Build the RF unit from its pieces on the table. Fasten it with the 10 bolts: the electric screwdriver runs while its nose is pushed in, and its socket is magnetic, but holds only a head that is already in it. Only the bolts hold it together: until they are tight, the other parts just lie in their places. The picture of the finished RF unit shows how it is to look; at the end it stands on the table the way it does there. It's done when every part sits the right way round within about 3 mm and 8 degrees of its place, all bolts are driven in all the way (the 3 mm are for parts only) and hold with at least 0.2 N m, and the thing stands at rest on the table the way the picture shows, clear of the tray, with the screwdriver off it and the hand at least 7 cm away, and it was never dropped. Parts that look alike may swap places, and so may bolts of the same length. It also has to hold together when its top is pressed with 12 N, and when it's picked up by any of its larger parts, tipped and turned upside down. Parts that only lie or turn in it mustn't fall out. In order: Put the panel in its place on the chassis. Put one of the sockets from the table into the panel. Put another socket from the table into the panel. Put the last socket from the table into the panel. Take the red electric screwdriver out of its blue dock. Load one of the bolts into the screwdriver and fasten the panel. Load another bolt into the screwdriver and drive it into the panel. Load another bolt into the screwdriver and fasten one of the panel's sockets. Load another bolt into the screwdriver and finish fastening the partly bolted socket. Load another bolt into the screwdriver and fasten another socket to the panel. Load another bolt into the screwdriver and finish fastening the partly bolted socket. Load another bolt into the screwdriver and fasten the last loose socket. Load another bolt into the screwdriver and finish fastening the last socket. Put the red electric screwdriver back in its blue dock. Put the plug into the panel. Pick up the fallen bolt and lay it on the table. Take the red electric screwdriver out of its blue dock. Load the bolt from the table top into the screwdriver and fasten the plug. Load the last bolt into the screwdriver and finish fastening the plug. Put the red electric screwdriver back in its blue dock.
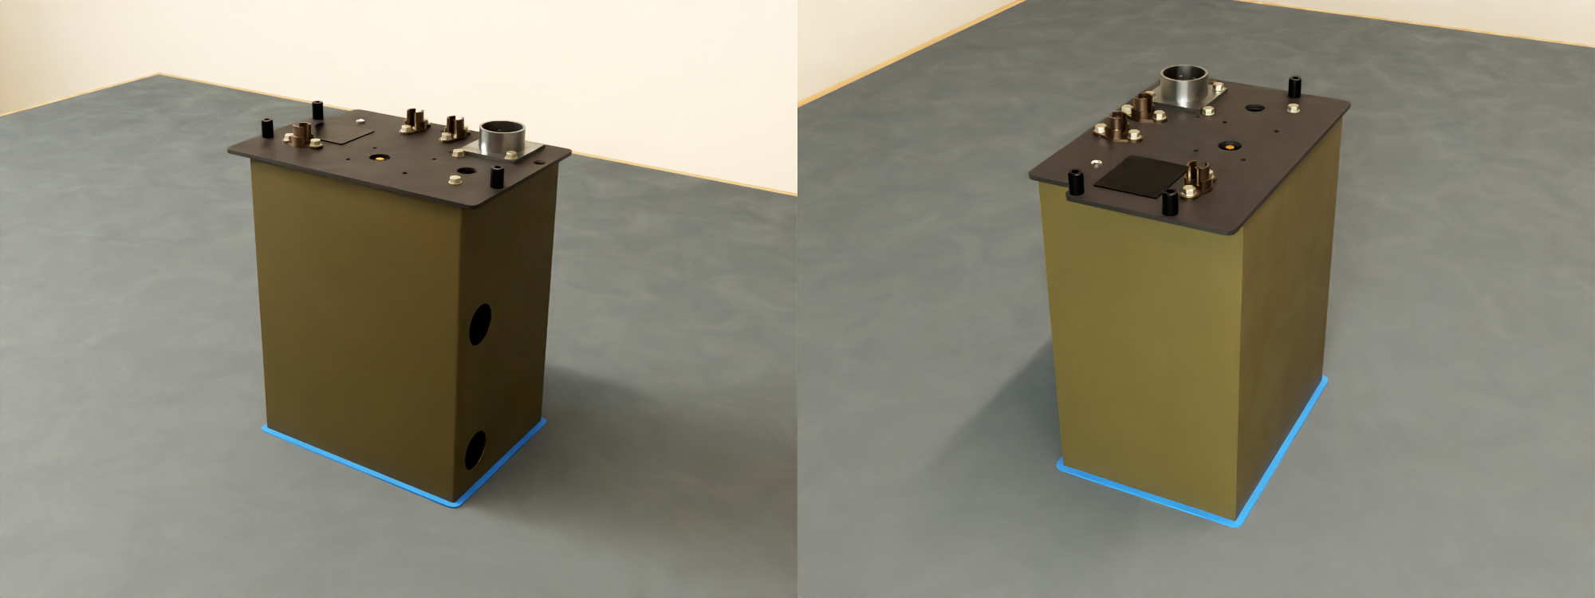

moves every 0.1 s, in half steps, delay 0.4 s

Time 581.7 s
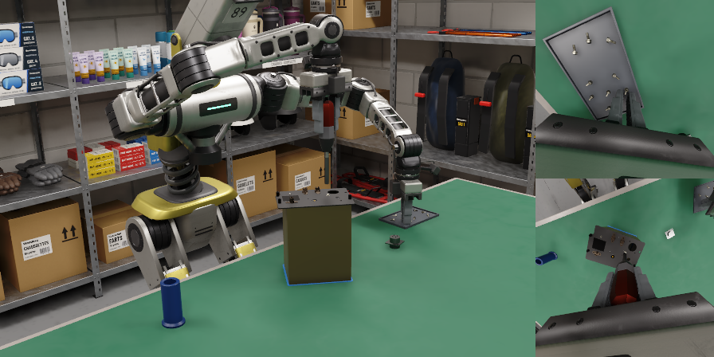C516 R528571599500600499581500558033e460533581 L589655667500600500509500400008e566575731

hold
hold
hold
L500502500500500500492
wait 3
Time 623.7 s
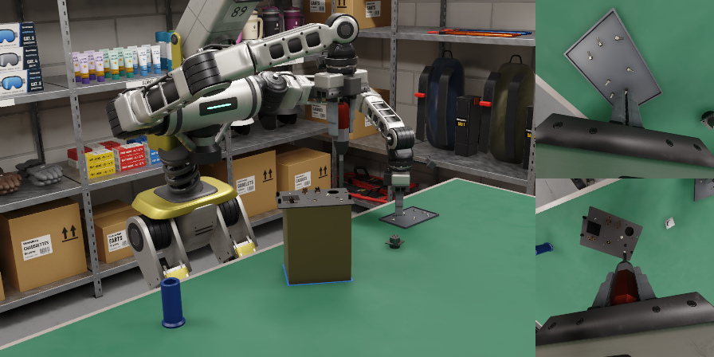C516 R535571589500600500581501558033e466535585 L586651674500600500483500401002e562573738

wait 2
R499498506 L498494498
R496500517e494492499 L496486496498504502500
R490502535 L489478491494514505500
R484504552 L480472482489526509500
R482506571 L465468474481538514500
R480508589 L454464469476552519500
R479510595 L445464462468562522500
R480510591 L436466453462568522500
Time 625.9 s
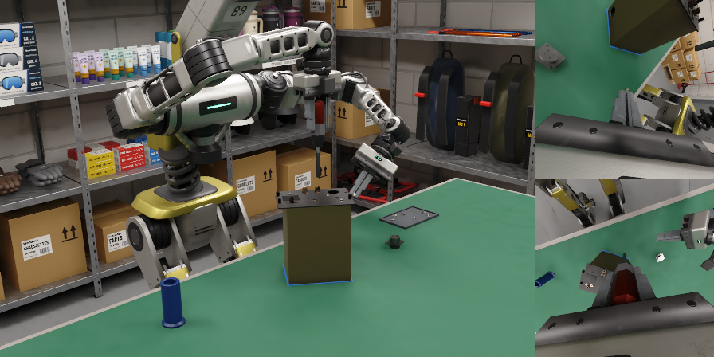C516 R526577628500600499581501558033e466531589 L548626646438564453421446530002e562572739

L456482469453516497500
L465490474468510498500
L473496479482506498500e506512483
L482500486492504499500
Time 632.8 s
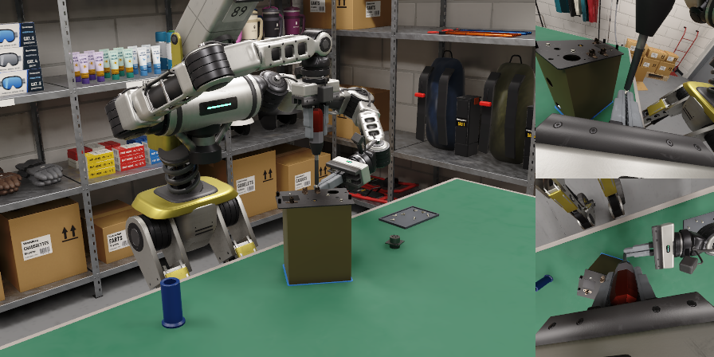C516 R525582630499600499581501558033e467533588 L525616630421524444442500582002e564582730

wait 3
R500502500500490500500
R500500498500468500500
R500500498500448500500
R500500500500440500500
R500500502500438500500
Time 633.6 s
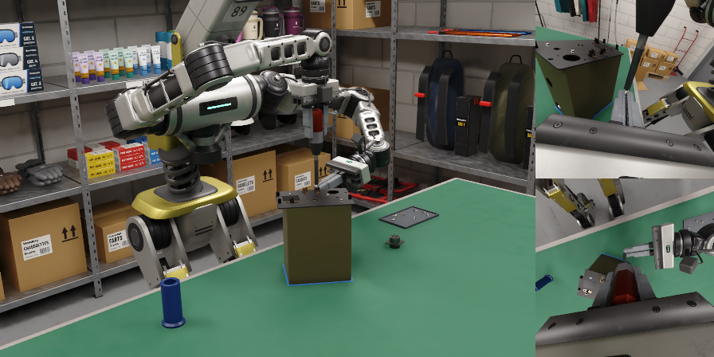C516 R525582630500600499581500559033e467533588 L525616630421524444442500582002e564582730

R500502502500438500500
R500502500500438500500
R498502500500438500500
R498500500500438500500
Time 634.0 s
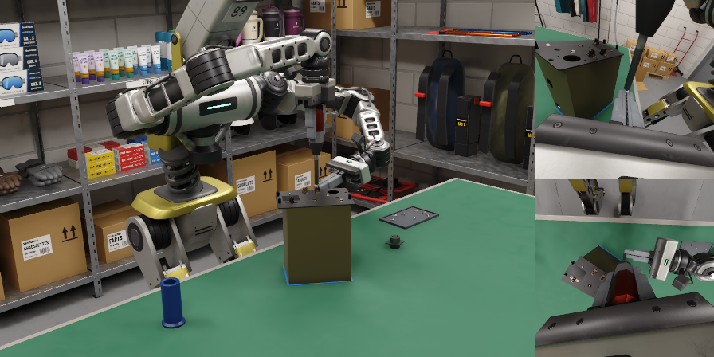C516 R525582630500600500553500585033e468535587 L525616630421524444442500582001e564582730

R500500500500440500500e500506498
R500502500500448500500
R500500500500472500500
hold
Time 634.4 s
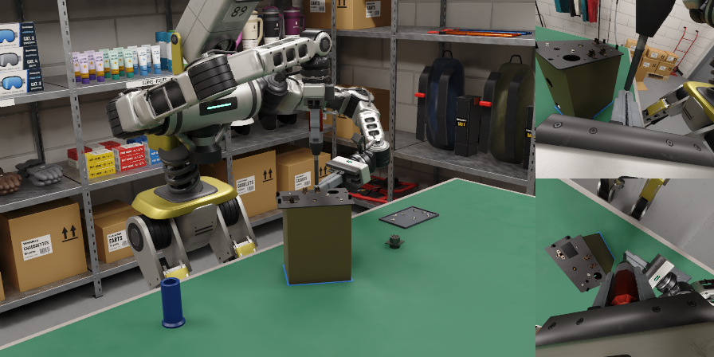C516 R525582630500600499509501600033e469538586 L525616630421524444442500582001e564582730

hold
R500500500500500500500
hold
hold
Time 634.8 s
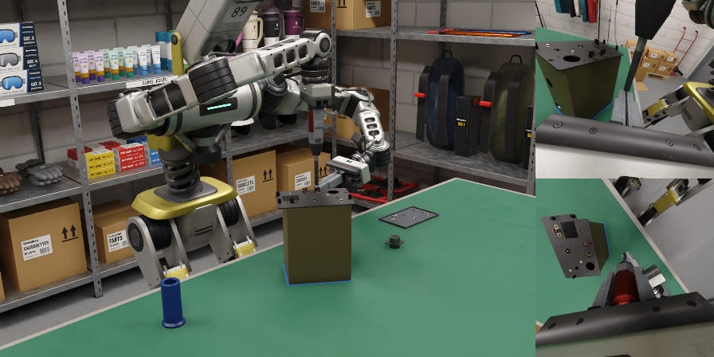C516 R525582630500600500480500598033e469539586 L525616630421524444442500582001e564582730

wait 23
L500500500500500500515
L500502500500500500512
hold
hold
hold
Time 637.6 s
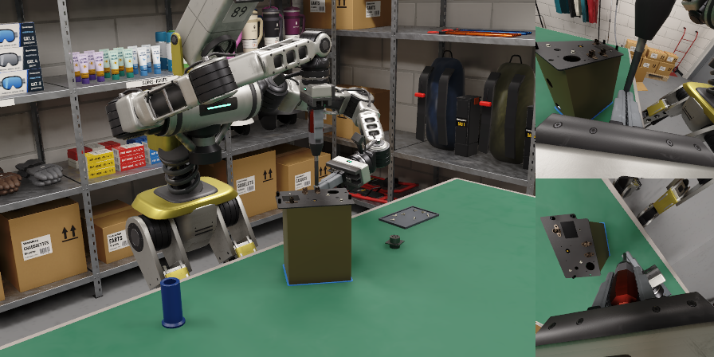C516 R525582630500600500480500598033e469540586 L525616630421524444442500582001e564583730

hold
R498496500 L502498500
R498492500 L506498503
R500488500 L511496511
R498478496500504500500 L522498518502500496500
R495466491500508500500 L535502524505500489503
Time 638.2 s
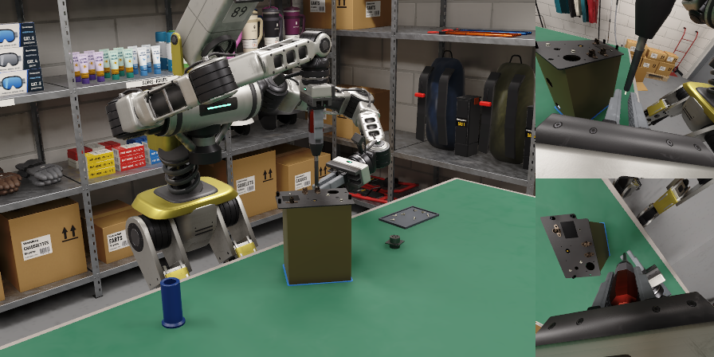C516 R525582630500600500480500598033e469540586 L525616630421524444442500582013e564583730

R491458477500518500500 L546508533508500481500
R490454463500528500500 L557516544513500474494
R484454445500540500500 L568526551518500466500
R476456432500552500500e451462473 L575534558521500457500
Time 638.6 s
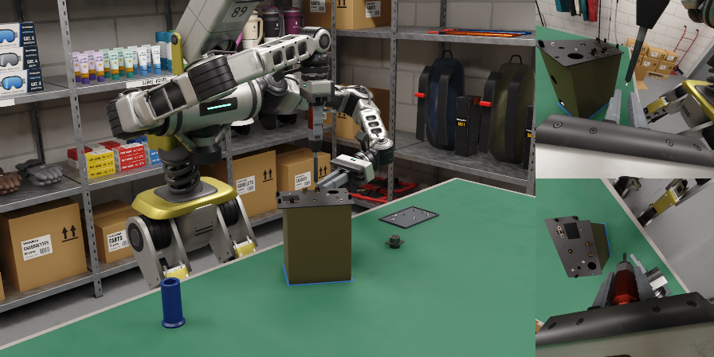C516 R524579629500600499482501598033e469539586 L529616633421526444442500582013e564581732

R473466421500564500500e440458471 L578538564525502451500
R470476415500570500500 L580540567526502449500
R470492413500570500500 L584542565526502449500
R472506415500568500500 L586544567528504448503
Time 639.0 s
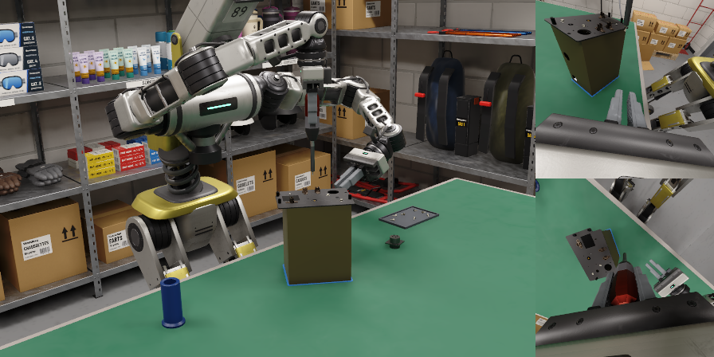C516 R521570620500600500506500600033e464534583 L542620642430548448442504582010e562575737

R475516424498560500500 L586542567531506450500
R479520438498550500500 L586538567531504450496
R485518455500536500500e472504483 L588536566531504450500
R489514471500524500500 L588534568531506450500
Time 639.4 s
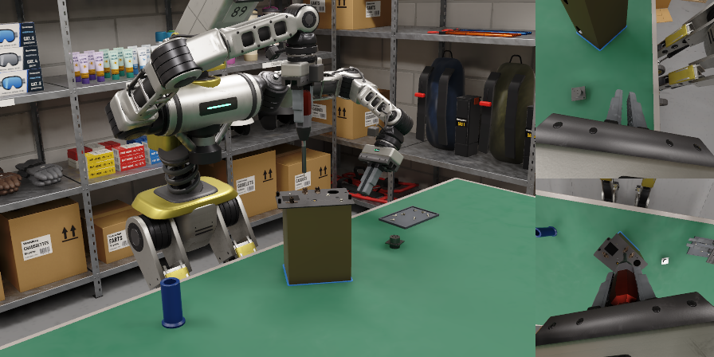C516 R515566602500600500555500584033e452529576 L560629657453580461446509584010e559569743

R494508487500512500500 L588532568531506452500
L586528569531506454500
R500500500 L579528559529506458500
R500498500500500500500 L568528549526504465500
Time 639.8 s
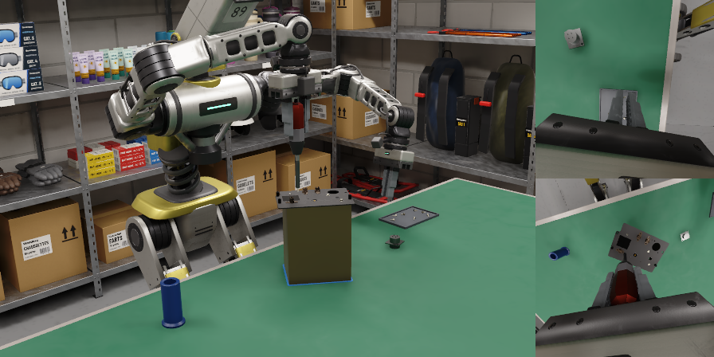C516 R511571590500600500579500561033e444530570 L579637671486597483453509588008e558567745

L550528535521504471500
L533528526514504480500
L518526516507502489500
L507522505504500496500
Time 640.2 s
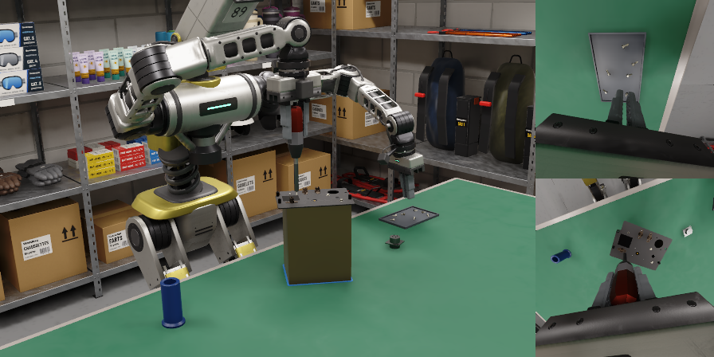C516 R510572589500600499581500558033e442531569 L597643685517598504459503591008e558567745

L500516500
L498512500
L500506500
L500502500
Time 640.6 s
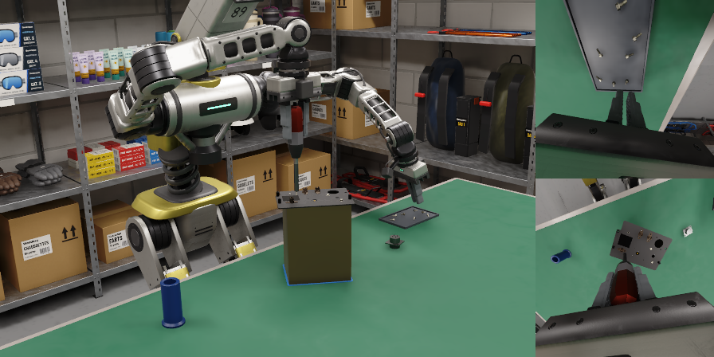C516 R510572589500600500581500558033e442531569 L603648690529595512460500592008e559569744

hold
hold
hold
hold
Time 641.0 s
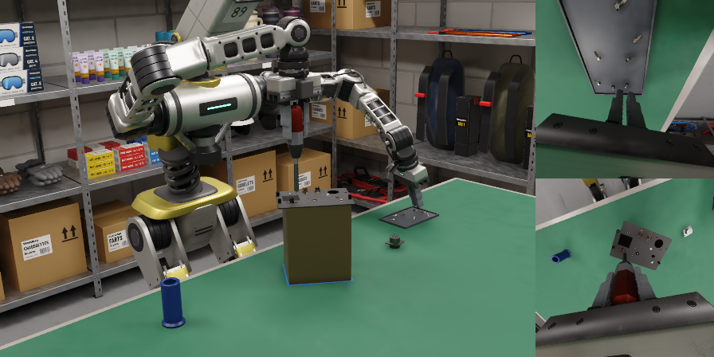C516 R510572589500600500581500558033e442531569 L603650690530595513460500592008e559570743

hold
hold
hold
hold
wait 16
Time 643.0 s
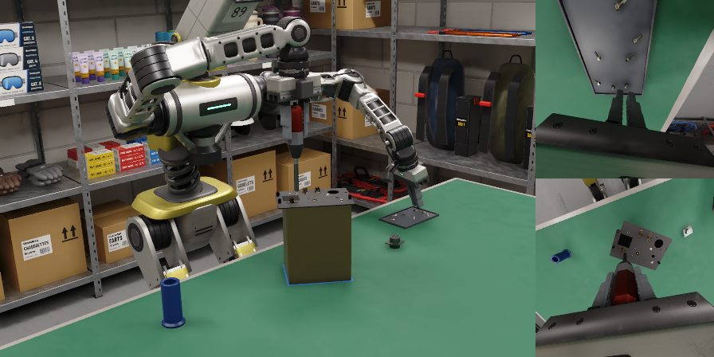C516 R510572589500600500581500558033e442531569 L603650690530595513460500592008e559570743

hold
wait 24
R500500500
R498504502
R498510502
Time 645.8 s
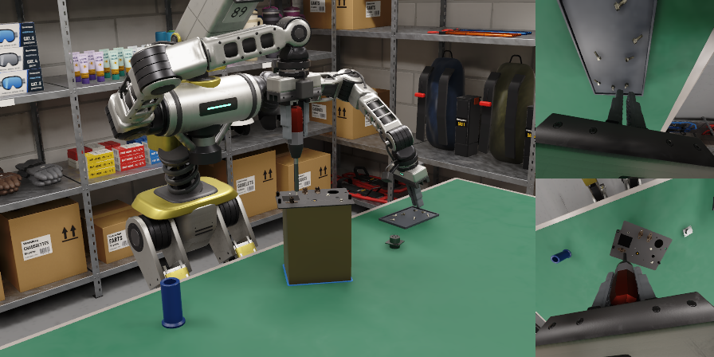C516 R510572589500600500581500558033e442531569 L603650690530595513460500592008e559570743

R498516504
R498516504
R498510502
R498506500
hold
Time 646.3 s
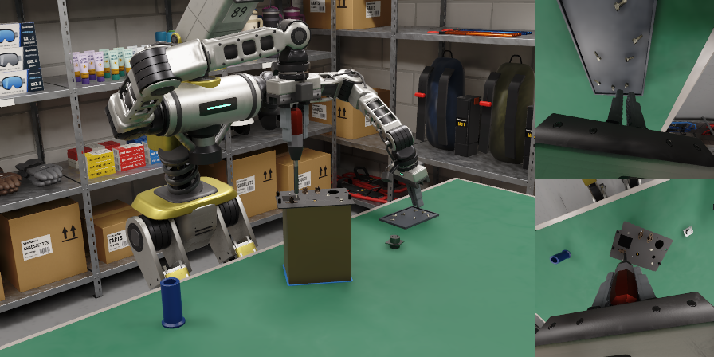C516 R510573589500600500581500558033e442531569 L603650690530595513460500592008e559570743

R500500500
hold
hold
hold
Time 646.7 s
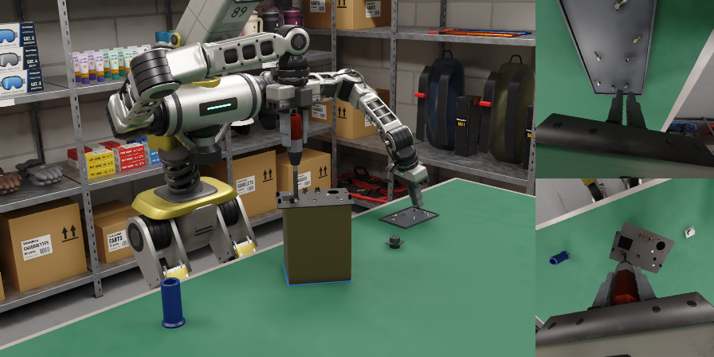C516 R510576589500600500581500558033e442532568 L603650690530595513460500592008e559570743

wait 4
R500500500
R500504500
R502504498
hold
R502498498
R502496502
hold
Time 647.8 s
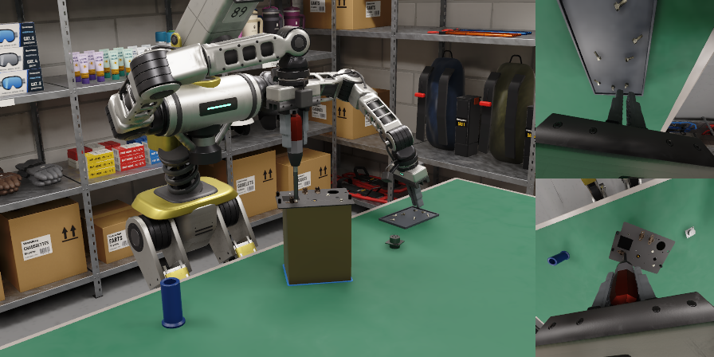C516 R510577589500600499581500558033e442533568 L603650690530595513460500592008e559570743

R500496504
R498498504
R496498502
R496498498
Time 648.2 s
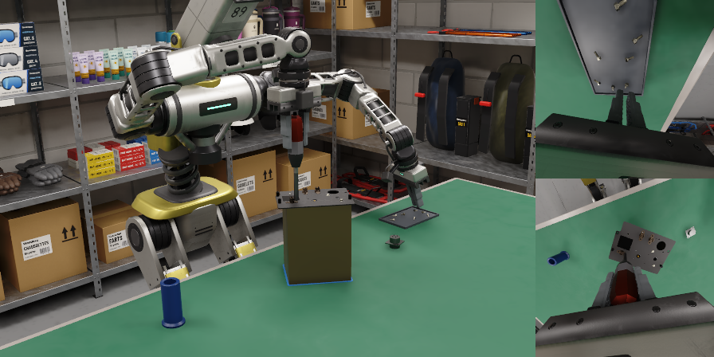C516 R510577589499600500581501558033e443533568 L603650690530595513460500592008e559570743

R495498494
R497500494
R502500496
R504500498
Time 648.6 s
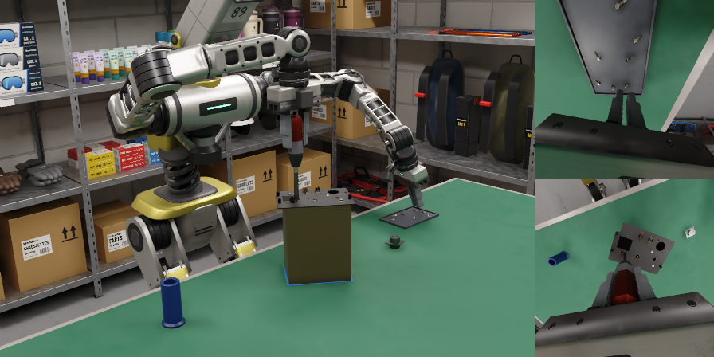C516 R510577590500600499581500558033e442533568 L603650690530595513460500592008e559570743

R504500500
R502500502
R500500502
R498500502
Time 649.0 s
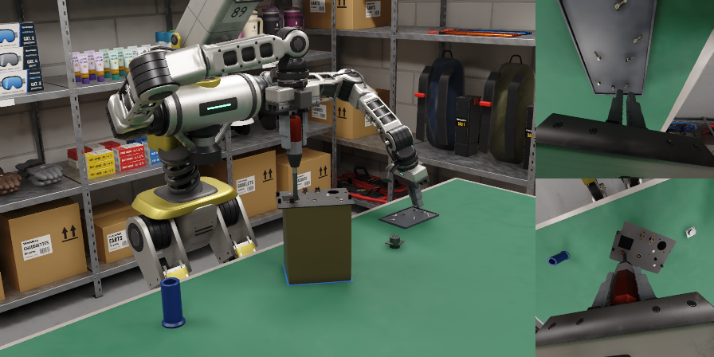C516 R510577589500600500581500558033e442533568 L603650690530595513460500592008e559570743

hold
R498502502
hold
hold
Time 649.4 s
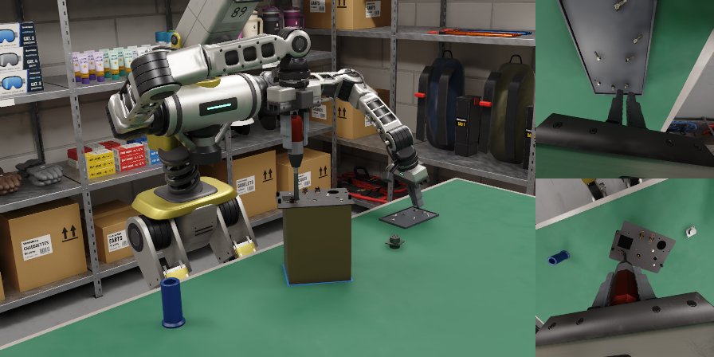C516 R510577589500600499581501558033e442533568 L603650690530595513460500592008e559570743

hold
hold
hold
hold
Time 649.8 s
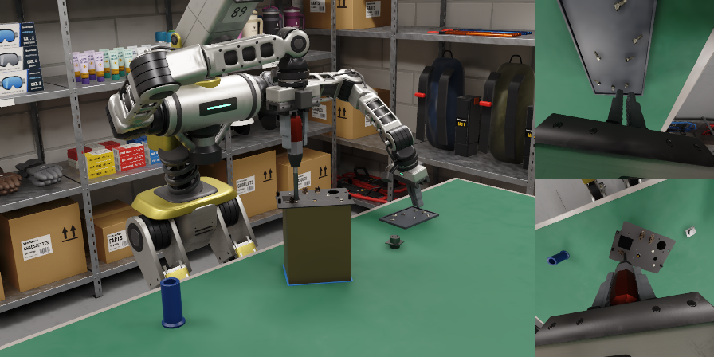C516 R510577589500600499581500558033e442533568 L603650690530595513460500592008e559570743

hold
hold
R500504500
R500506500
hold
R498508500
hold
R498508498
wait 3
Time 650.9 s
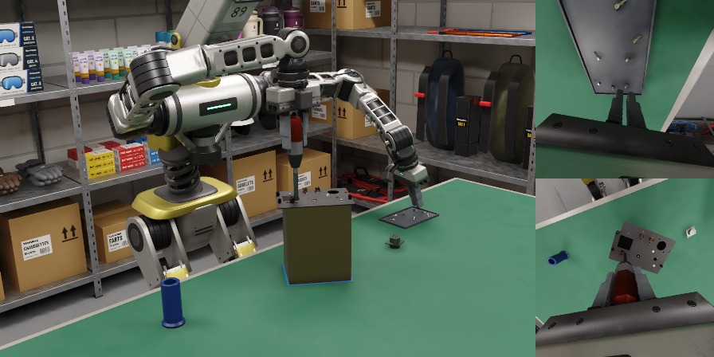C516 R510577589500600499581500558033e442533568 L603650690530595513460500592008e559570743

hold
hold
hold
hold
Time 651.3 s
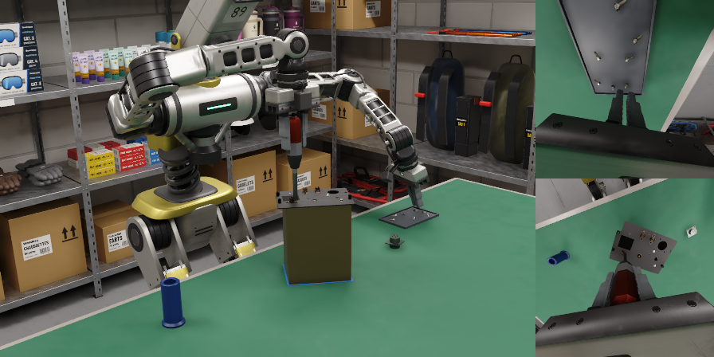C516 R510578589500600499581500558033e442533567 L603650690530595513460500592008e559570743

hold
hold
hold
hold
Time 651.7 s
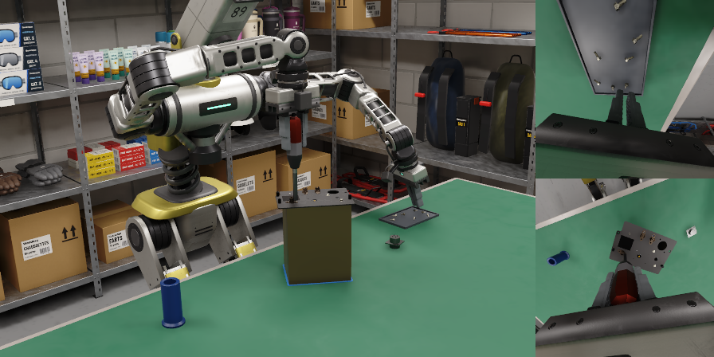C516 R510578589500600499581500558033e442533567 L603650690530595513460500592008e559570743

hold
hold
R502506500
hold
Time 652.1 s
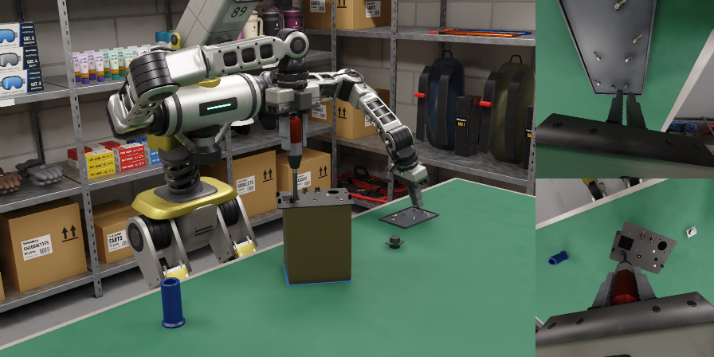C516 R510578589500600499581500558033e442533567 L603650690530595513460500592008e559570743

R502508500
hold
R500508500
R500510500
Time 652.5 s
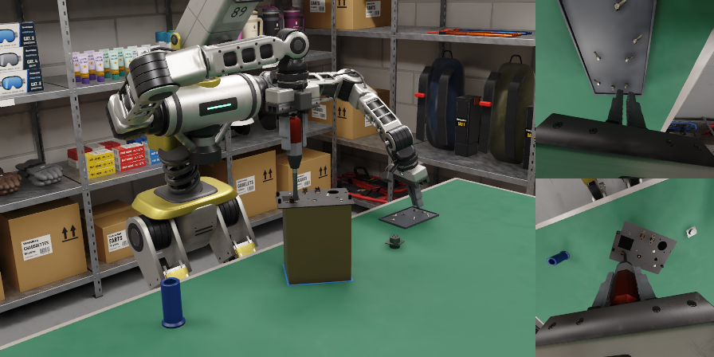C516 R510578589500600499581500558033e442533567 L603650690530595513460500592008e559570743

hold
hold
hold
R500510500
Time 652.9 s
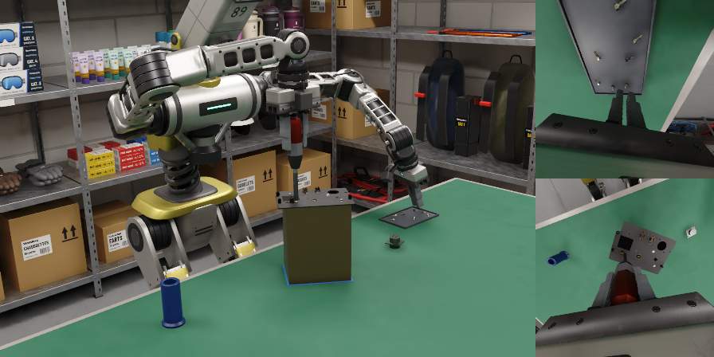C516 R510578589500600499581500558033e442534567 L603650690530595513460500592008e559570743

hold
R502512500
hold
hold
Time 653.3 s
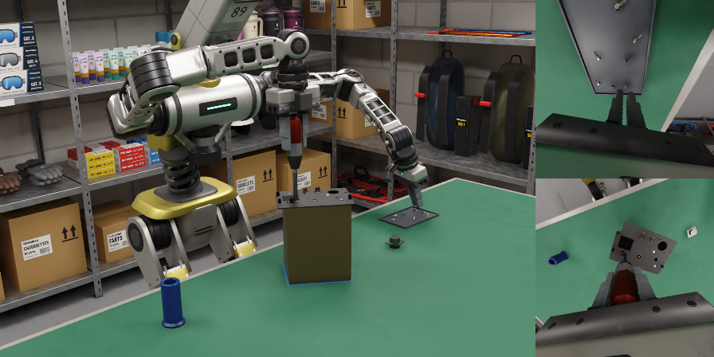C516 R510578589500600499581501558033e442534567 L603650690530595513460500592008e559570743

hold
R500514500
hold
hold
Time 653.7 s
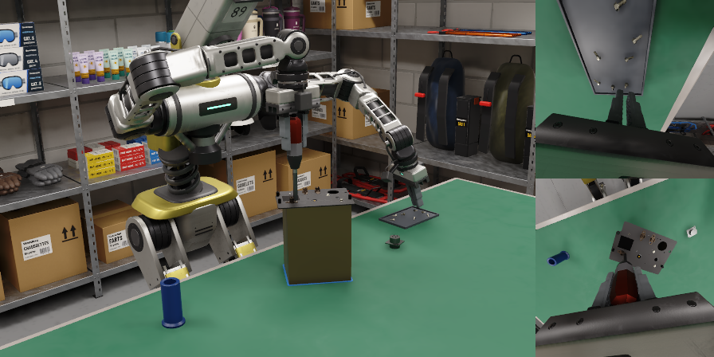C516 R510578589500600499581501558033e442534567 L603650690530595513460500592008e559570743

R502514500
hold
hold
R502516500
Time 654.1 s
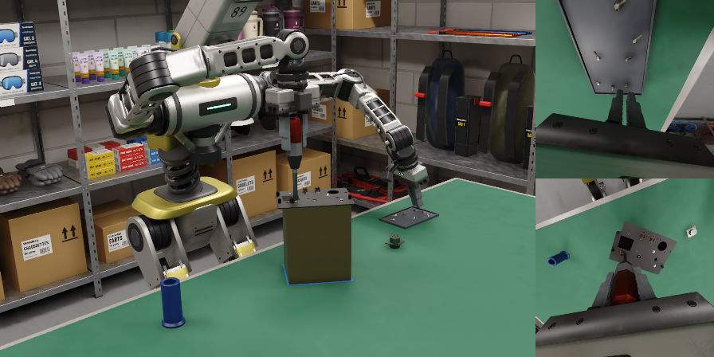C516 R510578589500600499581501558033e442534567 L603650690530595513460500592008e559570743

hold
hold
hold
hold
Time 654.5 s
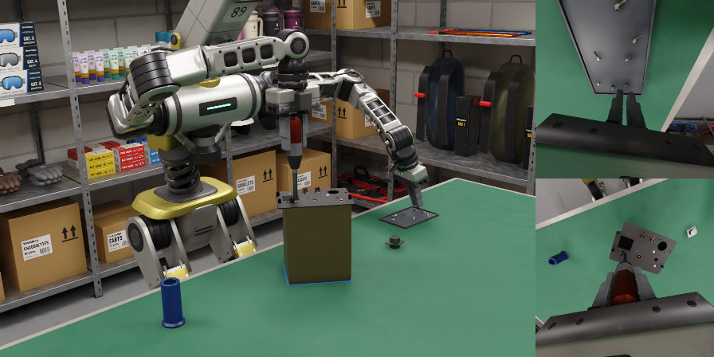C516 R510578589500600499581501558033e442534567 L603650690530595513460500592008e559570743

hold
hold
hold
hold
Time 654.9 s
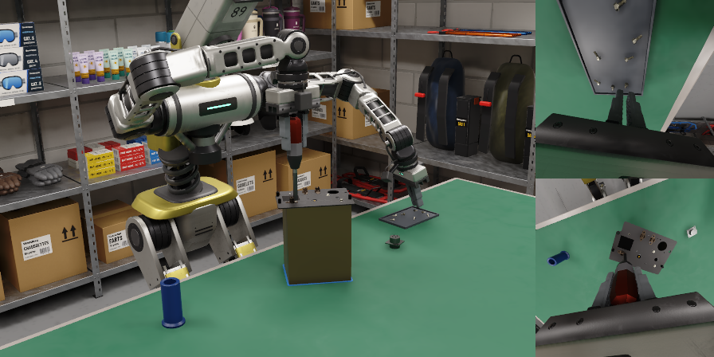C516 R510578589500600499581501558033e442534568 L603650690530595513460500592008e559570743

hold
hold
hold
hold
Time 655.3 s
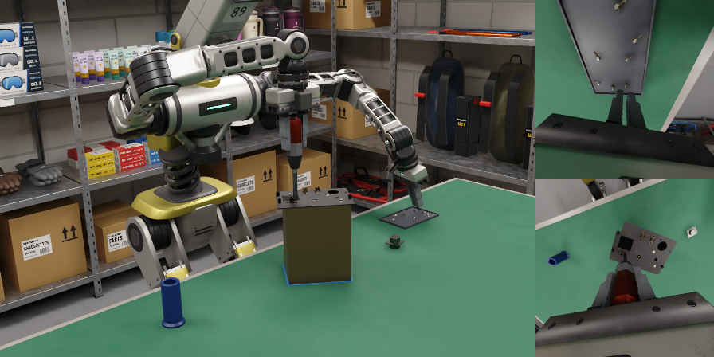C516 R510578589500600499581501558033e442534568 L603650690530595513460500592008e559570743

hold
hold
hold
hold
